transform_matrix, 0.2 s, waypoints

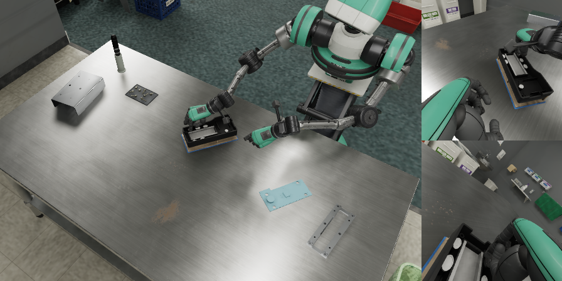R 652 -451 73, 20 -30 -93, 72 -60 34, 0, tips 21 44 80, 18 46 124, 6 43 74, -10 40 66, -22 39 60. L 564 -168 123, -43 -43 -79, -82 55 15, 16, tips 17 -25 107, 17 -69 108, 6 -43 74, -9 -40 66, -22 -39 60. Base. Camera 1529 248 1349, -53 -35 -77, -55 83 -1
right matrix: 0.664 0.722 0.195 0.652 0.741 -0.600 -0.301 -0.451 -0.100 0.344 -0.933 0.073; gripper: 0.000; thumb: 0.021 0.044 0.080; index: 0.018 0.046 0.124; middle: 0.006 0.043 0.074; ring: -0.010 0.040 0.066; little: -0.022 0.039 0.060
left matrix: -0.371 -0.821 -0.434 0.564 -0.713 0.551 -0.433 -0.168 0.595 0.149 -0.790 0.123; gripper: 0.016; thumb: 0.017 -0.025 0.107; index: 0.017 -0.069 0.108; middle: 0.006 -0.043 0.074; ring: -0.009 -0.040 0.066; little: -0.022 -0.039 0.060
base: 0.000 0.000 0.000

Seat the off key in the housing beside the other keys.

right matrix: 0.664 0.721 0.196 0.656 0.741 -0.600 -0.301 -0.448 -0.099 0.345 -0.933 0.067; index: 0.017 0.049 0.124
left matrix: -0.370 -0.821 -0.435 0.564 -0.713 0.551 -0.433 -0.168 0.595 0.149 -0.789 0.123; index: 0.017 -0.068 0.108; ring: -0.010 -0.040 0.066; little: -0.021 -0.039 0.060
